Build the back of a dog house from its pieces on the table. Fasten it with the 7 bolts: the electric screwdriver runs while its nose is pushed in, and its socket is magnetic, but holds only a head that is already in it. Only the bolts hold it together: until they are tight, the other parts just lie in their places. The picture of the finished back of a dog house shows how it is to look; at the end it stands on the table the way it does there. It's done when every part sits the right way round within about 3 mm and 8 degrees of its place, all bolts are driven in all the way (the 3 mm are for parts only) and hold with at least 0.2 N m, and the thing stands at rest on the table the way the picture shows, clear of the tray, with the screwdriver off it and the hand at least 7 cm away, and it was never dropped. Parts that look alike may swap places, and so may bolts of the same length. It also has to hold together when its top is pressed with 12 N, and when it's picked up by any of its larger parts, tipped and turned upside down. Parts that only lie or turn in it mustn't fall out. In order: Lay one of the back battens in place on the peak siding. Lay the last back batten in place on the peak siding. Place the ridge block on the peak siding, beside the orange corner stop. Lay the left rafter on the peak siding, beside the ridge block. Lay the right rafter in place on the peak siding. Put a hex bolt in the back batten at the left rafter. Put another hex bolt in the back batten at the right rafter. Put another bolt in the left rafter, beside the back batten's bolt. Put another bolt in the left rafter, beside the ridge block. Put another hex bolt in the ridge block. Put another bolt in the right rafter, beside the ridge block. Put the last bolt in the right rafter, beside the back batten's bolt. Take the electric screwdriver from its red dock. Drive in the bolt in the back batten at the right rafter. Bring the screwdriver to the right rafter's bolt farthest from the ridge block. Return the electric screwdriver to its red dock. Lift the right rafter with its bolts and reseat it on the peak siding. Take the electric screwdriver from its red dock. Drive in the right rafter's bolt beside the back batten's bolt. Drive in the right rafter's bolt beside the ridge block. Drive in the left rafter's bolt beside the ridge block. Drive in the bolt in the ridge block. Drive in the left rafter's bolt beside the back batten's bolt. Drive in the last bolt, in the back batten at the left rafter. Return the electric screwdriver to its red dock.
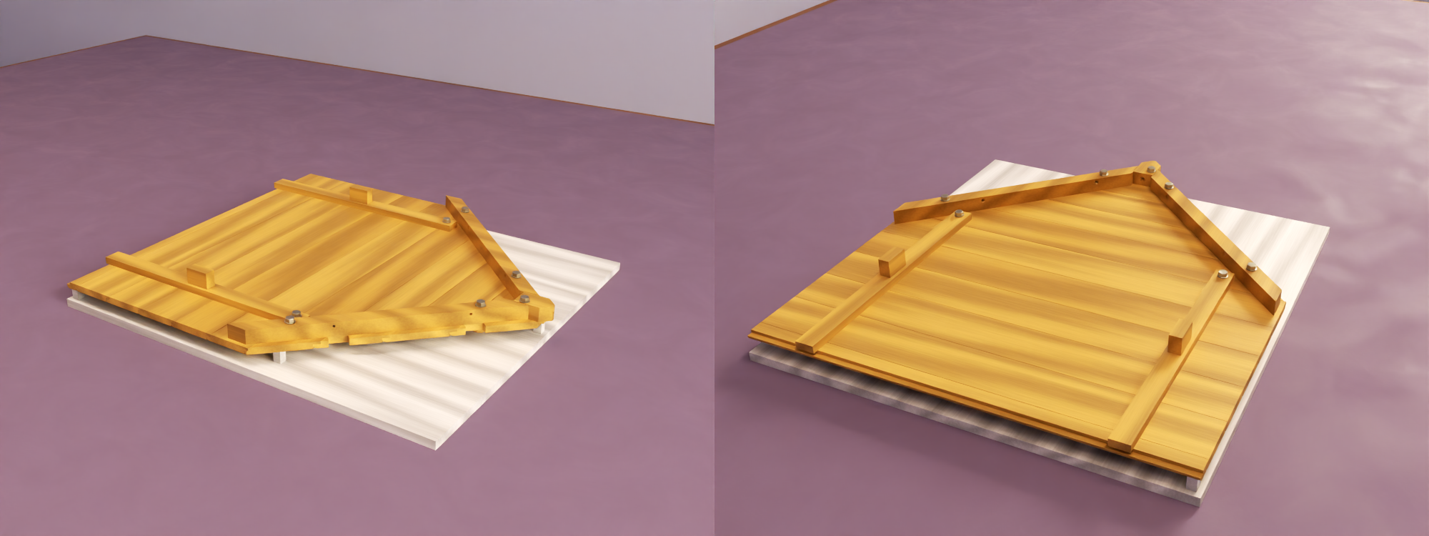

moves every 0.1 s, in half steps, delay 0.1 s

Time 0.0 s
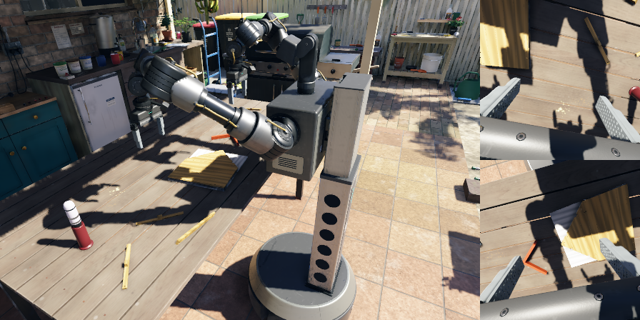C531 R491608568500600500453500412110e529540618 L408621498500600500453500412110e444550447

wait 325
R500496500 L500496500
R500488500e500488500 L500486500e500488500
R500476500e500474500 L500474500e500474500
R502464500e498462502 L502464500e498462498
R502454500e498454502 L502456500e498454500
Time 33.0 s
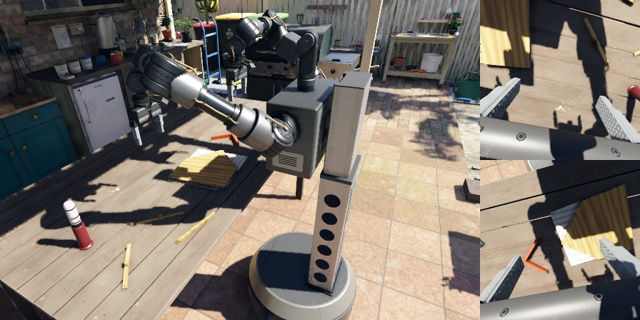C531 R491604568500600500453500412110e529537617 L408617498500600500453500412110e444547448

R500444500e500446500 L500446500e500446500
R500438500e500438500 L500438500e500438500
R502432500e498430502 L500430500e498430498
R502428500e494422504 L502428500e494424498
R500426500e490416508 L500426500e490416496
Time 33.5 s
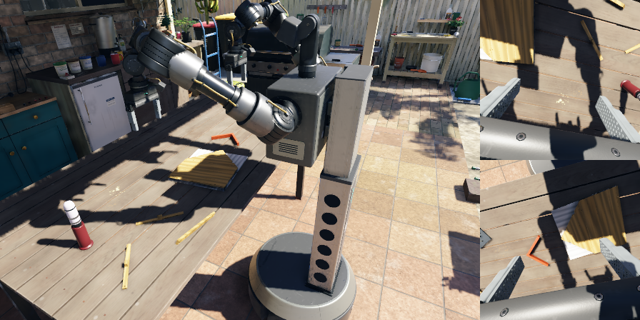C531 R491588568500600500453500412110e530524617 L408601498500600500453500412110e445533448

R500426500e484412510 L500426500e486412494
R500428500e478410516 L500428502e480412492
R500432500e470410520 L500432502e474412488
R500438500e464414524 L500438500e470414486
R500444500e460418528 L500446500e464418484
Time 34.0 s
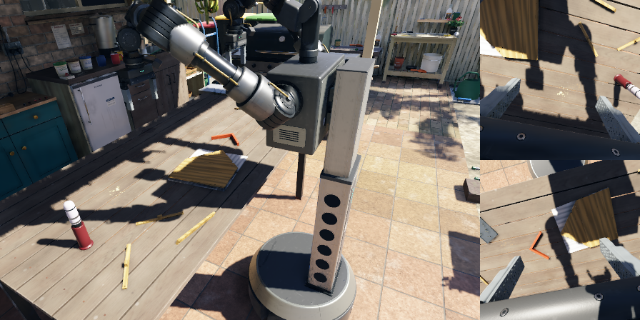C531 R491570568500600499453499412110e534507614 L408583497500600501453501412110e448517449

R500452500e458424530 L498454502e462426484
R500464500e456436530 L498466502e462436482
R500478500e456448530 L500478500e462450482
R500490500e462464528 Le466464484
Re470476522 L498498500e472476488
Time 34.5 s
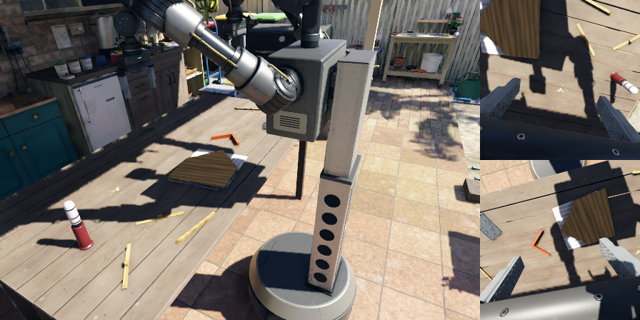C531 R491560568500600500453500412110e532495615 L408573497500600501453500412110e447505449

Re480482516 Le480484492
hold
hold
hold
hold
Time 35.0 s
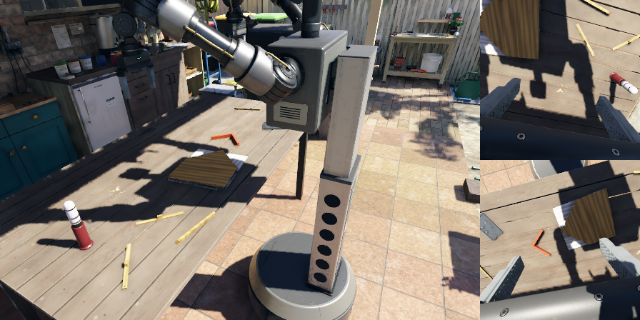C531 R491561568500600500453500412110e528492618 L408574497500600500453500412110e444502447

hold
hold
hold
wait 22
L500508494500502500500
L498520482500504500500e504500484
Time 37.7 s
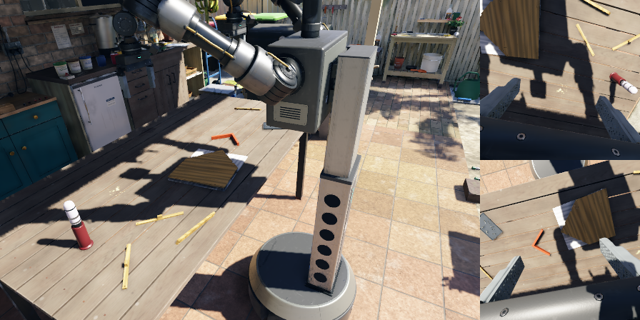C531 R491560568500600500453500412110e529492618 L408573497500600500453500412110e444502447

L494540466500510500500e508496472
R500498500 L492556450500514500460e504506458
L493568438500516500460
L495574432500518500460
L495576428500520500460
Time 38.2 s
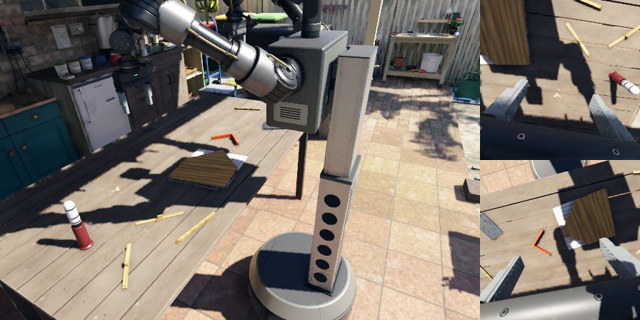C531 R491560568500600500453500412110e529492618 L407587486500600500444500417083e444505439

L497576428500520500460
L497574428500518500460
L497576426500518500500e497558436
L495574426500518500500e497568434
L491572424500518500500
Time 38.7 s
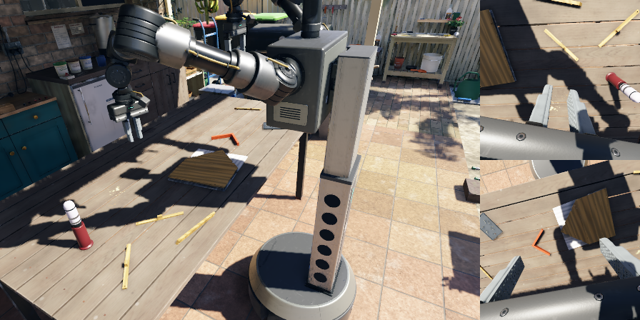C531 R491560568500600500453500412110e529492618 L405607467501600500430500428023e442518423

L489570426500518500500e504560446
L493572432500518502500e506564450
L495572434500518502500
L497574432500520500500e510564454
L497576430500520500500
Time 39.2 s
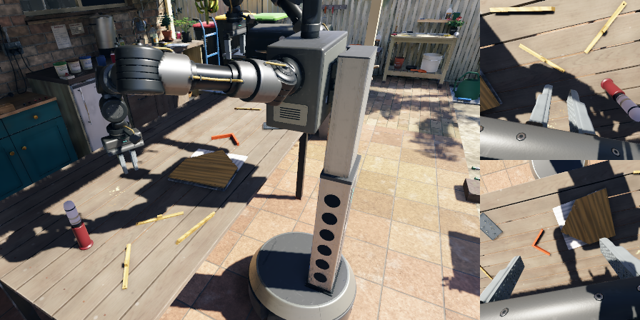C531 R491560568500600500453500412110e529492617 L403626448500600500419501441023e443534409

L497580428500518502500e516562460
L497580428500518502500e518562464
L499576428500518500500
L497576426500518500500e516554472
L495576426500518502500
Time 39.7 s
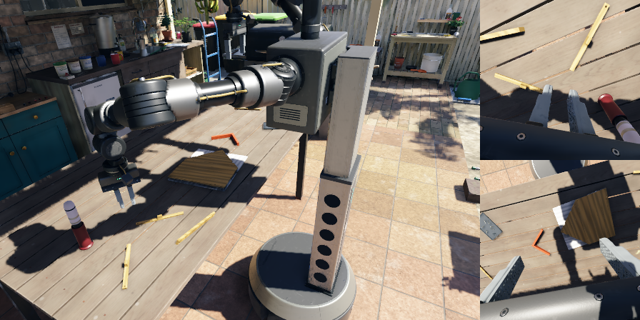C531 R491560568500600500453500412110e529493617 L402647429501600501410501456023e447550399

L495576426498518502500e512546484
L491574428500520502500
L491570434500518500500
L495570442500514500500
L496564464500510502500
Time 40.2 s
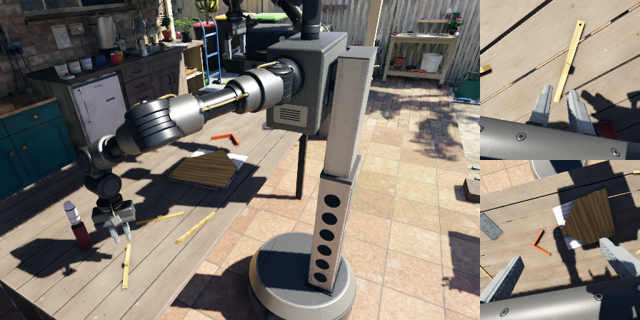C531 R491560568500600500453500412110e529493617 L400666411501600500404501471023e448561396

L498548484
L498528498
hold
hold
L500498500
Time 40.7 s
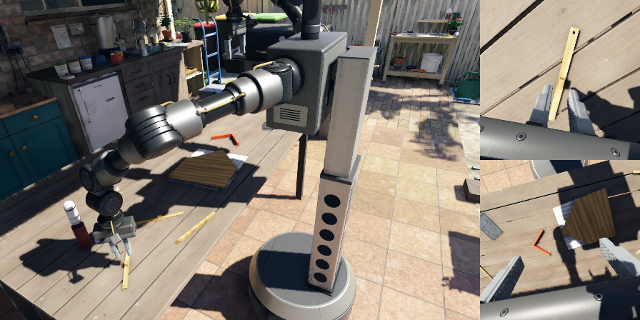C531 R491560568500600500453500412110e529493617 L400675407500600500403500474023e447566398

L500500500
hold
hold
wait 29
L500512500
L498528500
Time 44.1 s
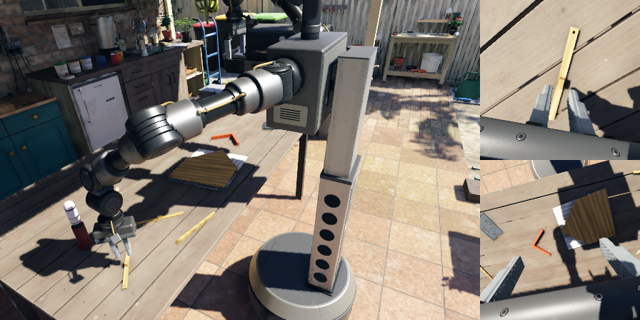C531 R491560568500600500453500412110e529493617 L399675407500600500403500474023e447566398

L500540502e492532516
Re500500500 L500544502498500500500
L502538500
L502524502
L502508500
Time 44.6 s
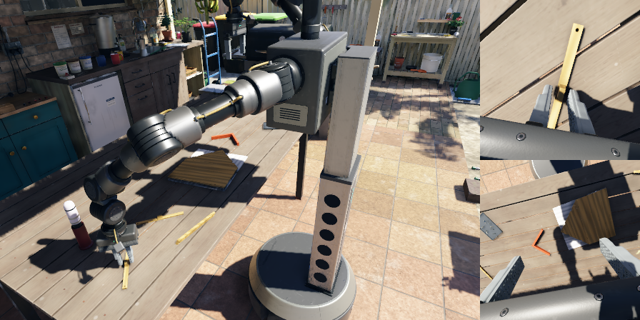C531 R491560568500600500453500412110e529493617 L399685408501600500403501474023e445574402

hold
hold
L500500502500502500477
hold
L500500500500500500500
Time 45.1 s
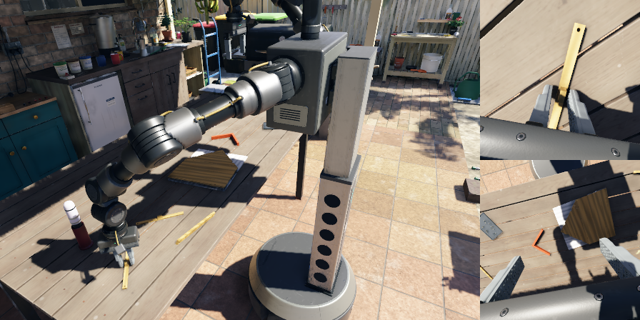C531 R491560568500600500453500412110e529493617 L400686408500600500403500475023e445574402

hold
L500500500
hold
hold
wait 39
R500506506500506500500e506498504 L500488500e500486498
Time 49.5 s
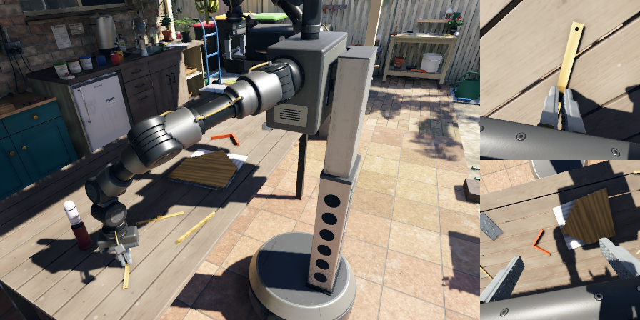C531 R491560568500600500453500412110e529493617 L399686408500600500403500475007e445574402

R500516514500514500500e512496508 L500470500
R502530526500528500500e518498516 L504450508500506500500
R504546534500542500500e518502524 L514436518500516500500
R502560542500552500500e520504526 L526444540500536500500
R498568546500558500500e516508526 L539468564500556500500
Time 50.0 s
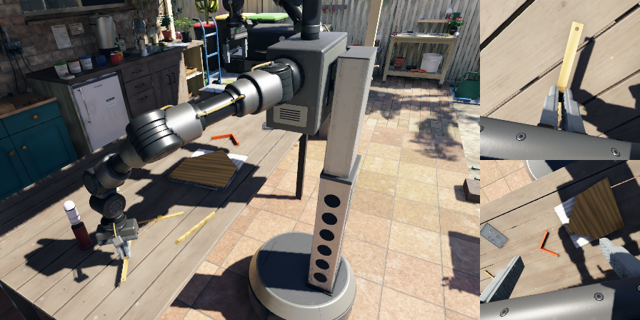C531 R491566573500600500437500422110e532493620 L400677409500600500402500480007e447568398

R498576550500560502500 L549490580500570498500
R500580554500562502500e494542546 L553496588500578498500
R500580556500562500500 L551496592500580498500e492502508
R500574554500560500500e492550544 L551496590500580500500
R502568552500560500500 L551496588500580500500e482504524
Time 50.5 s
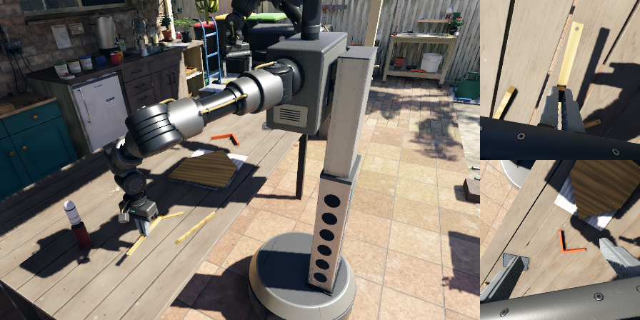C531 R491586586500600500406500466110e533501629 L413673430500600499409500541007e448564397

R502566550500562502500 L553496592502580498500
R504572550500562500500 L555500590500580498500
R502572552500560502500 L549492588500580500500
R502574554500560500500 L549492588500580500500e464496556
R502572554500560500500 L551496588500580498500
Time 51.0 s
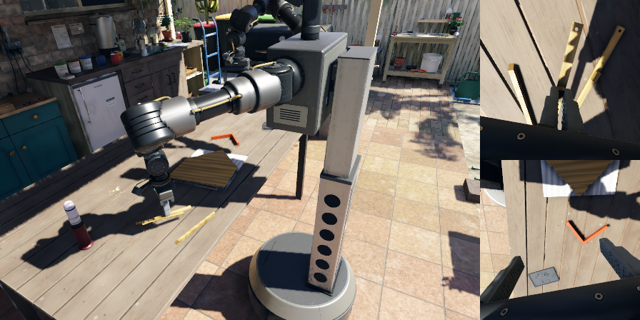C531 R491605599500600500402500521110e532515641 L426671453499600499460501591007e441565406

R500570550502562500500 L553498590500582498500
R500572548502562500500e504552526 L551500590500582498500
R500568544500558502500 L549500590502580500500e463504592
R502562542500552502500 L551500590502578500500
R504548536500544500500 L553500592500580500500
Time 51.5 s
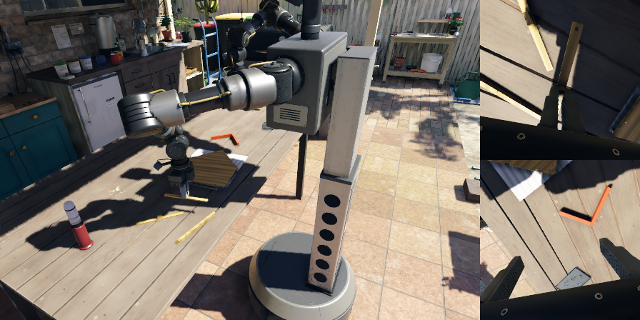C531 R491623612500600500428500569110e532529649 L439671476500600499531501595007e431566427

R504532524500530500500 L551502590500580500500
R502518512502516500500 L551500590500580498500
R502508504 L555498588500580498500
L557498589500580500500e499502624
L557502591502580500500
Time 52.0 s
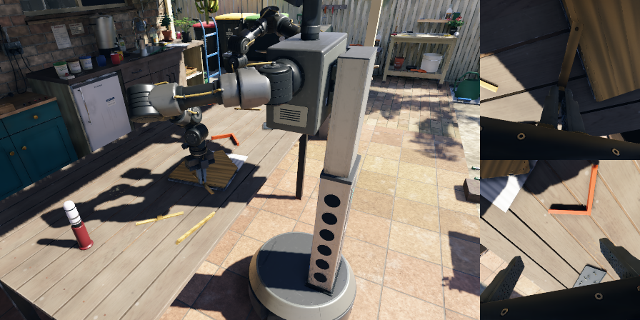C531 R492632618501600500447500585110e534535652 L453671500500600500587500549007e426569456

L553500590500578500500
L553498586500576500500
L545502574500568500500
L537512558502556500500
L524522538502538500500e520514550
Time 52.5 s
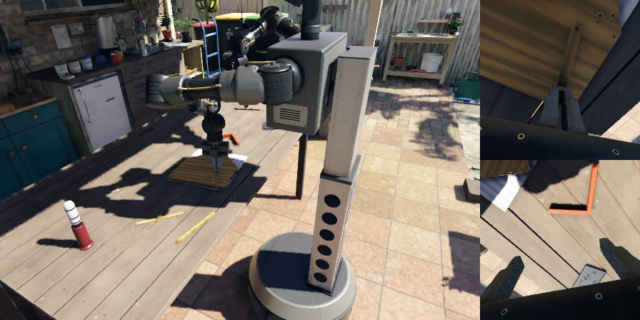C531 R492632618501600501447500585110e534535652 L467671522500600499598500482007e430570486

L512530518500518500500
L502526506
hold
hold
hold
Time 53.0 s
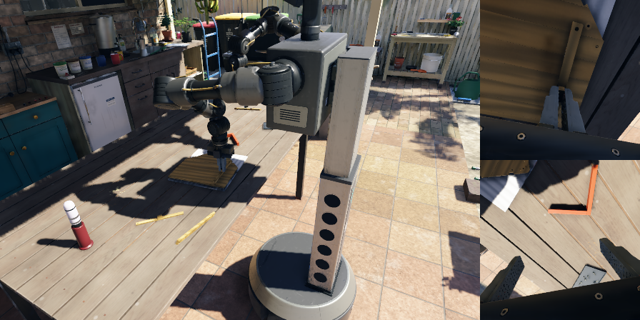C531 R492632618501600501446500584110e534535652 L470677528500600500594500465007e433574493

L500500500
hold
hold
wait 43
L500504502
L500510502
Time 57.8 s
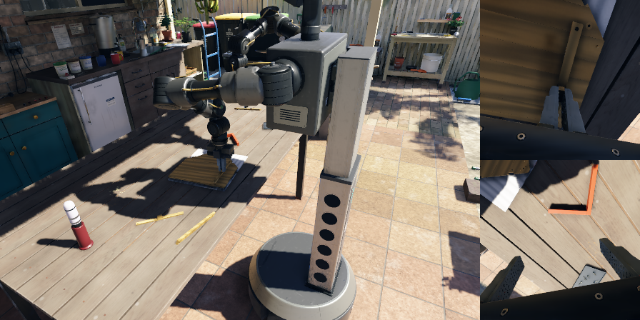C531 R492632618501600501446500584110e534535652 L470677528500600500594500465007e433574493

L502512502
L502510500502500500500
L500510500
L500510500
L500508500
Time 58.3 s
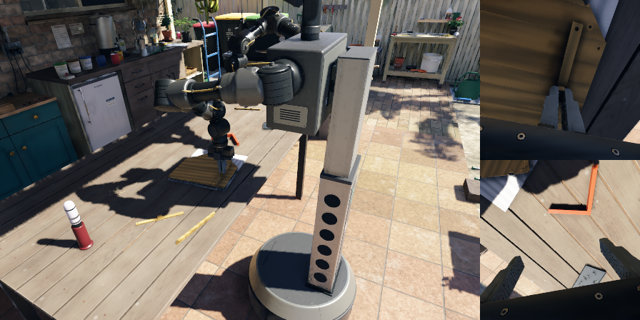C531 R492632618501600501446500584110e534535652 L470680528500600500594500465007e433576493

L502508500
L502508500
L500508500
hold
R498500500
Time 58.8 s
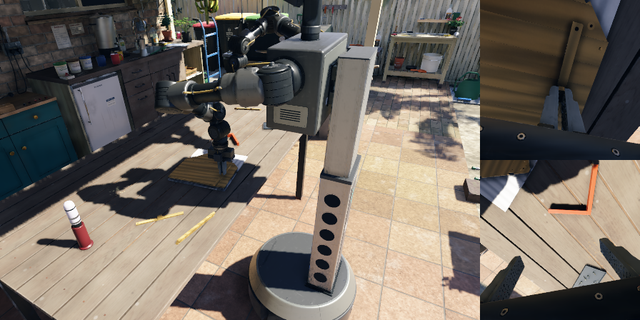C531 R492631618501600501446500584110e534535652 L471681528500600500594500465007e434578493

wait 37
L500504500
L500502500500500500515
L500502500500500500513
hold
hold
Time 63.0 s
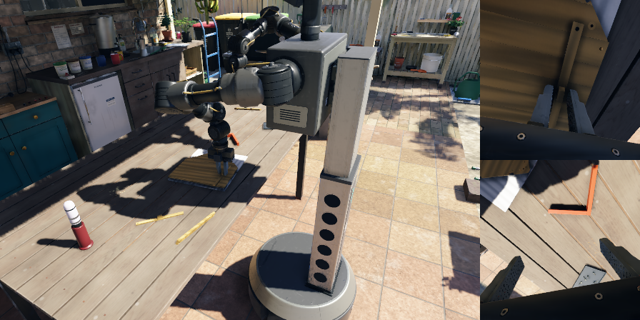C531 R492632618501600501446500584110e534535652 L470682528500600500594500465020e434578493

hold
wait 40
L500498500
L498486500
L496468498500498500500
L484458486500484500500
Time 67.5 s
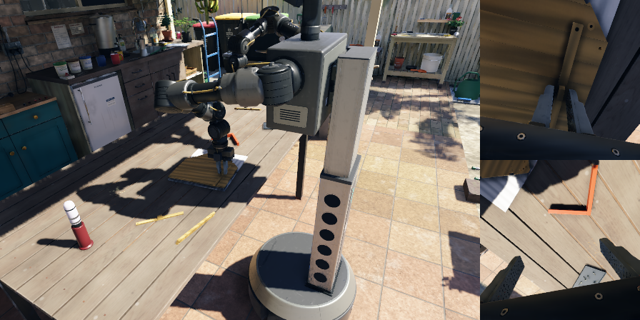C531 R492632618501600501446500584110e534535652 L470680528500600501594500466020e433577493

L470458466500466500503
L456470448500452500500
L447484436500442500500
L445496432500436500500
L447498434500436500500e485490412
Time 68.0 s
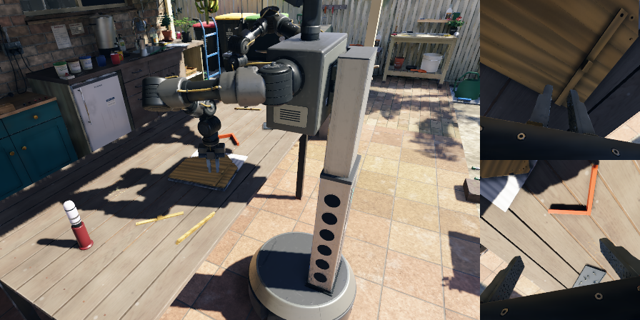C531 R492631618501600501446500584110e534535652 L460672517499600501600501503023e428570479

L447498436498436500500
L447496434500436500500
L447496432500436500500
L443494431500436500500
L441494435500436500500
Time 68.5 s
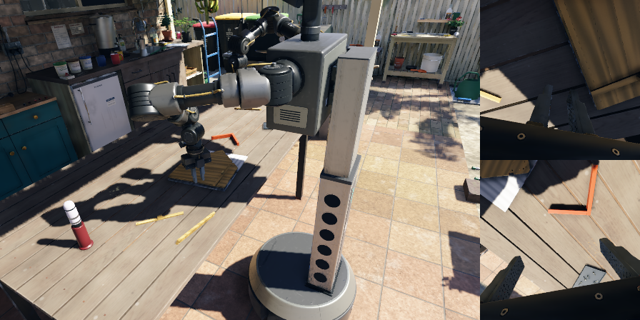C531 R492631618501600501446500584110e534536652 L446671499500600500582500558023e426568455

L443494435500436500500e511486424
L445496438500436500500
L445498438500436500500
L445498436500436500500
L443498433500436500500
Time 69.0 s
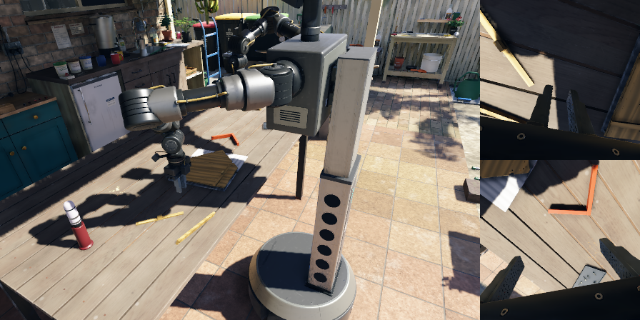C531 R492631618501600500446500584110e534536652 L431670483500600500536500593023e429566434

L441496435500436500500
L441498435498436500500e516492456
L443504437498440500500
L447512444500448500500
L464522462500464500500
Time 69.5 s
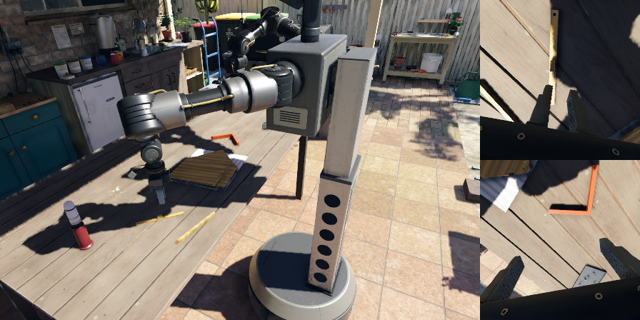C531 R492632618501600501446500584110e534536652 L416670466500600500480500598023e433565420

L484532484500482500500
L496526498
hold
hold
L502500500
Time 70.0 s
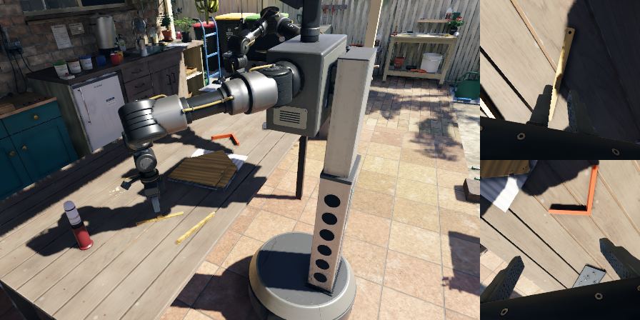C531 R491632618501600501446500584110e534536652 L412675463501600500468500595023e434569419

hold
hold
hold
hold
hold
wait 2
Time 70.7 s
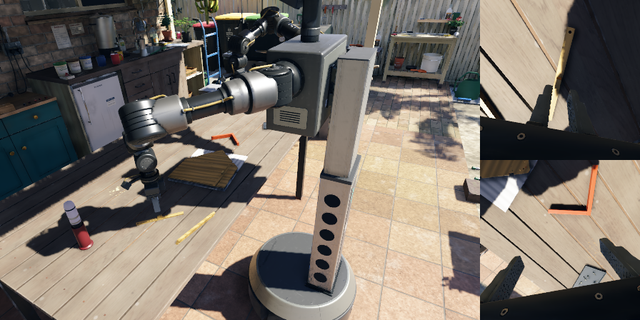C531 R492631618501600501446500584110e534536652 L412675463500600500468500595023e434569419

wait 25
L500502500
L500518498
L500534496
L500544496
L502542496
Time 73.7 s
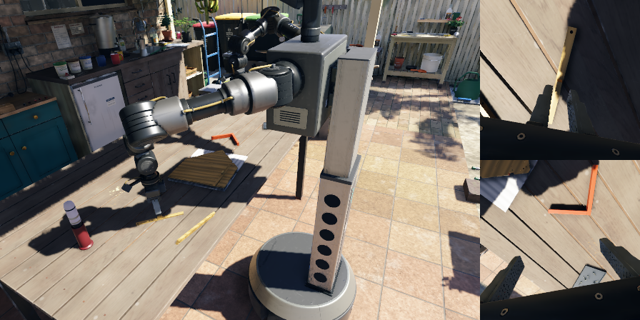C531 R492631618501600501446500584110e534536652 L412679462500600500468500595023e434571420

L502532498
L502520500
L502508502
hold
hold
